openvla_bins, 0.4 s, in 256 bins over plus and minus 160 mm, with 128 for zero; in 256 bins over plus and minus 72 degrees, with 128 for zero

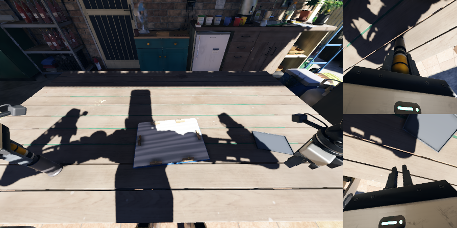R 403 160 383, 0 68 73, 87 -36 33, 14. L -457 132 355, 0 68 73, 71 51 -48, 32. Base. Head 1 47. Camera 482, 0 -68 -73

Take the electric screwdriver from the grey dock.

128 128 128 128 128 128 33 128 121 122 128 128 128 47 128 128 128 128 128
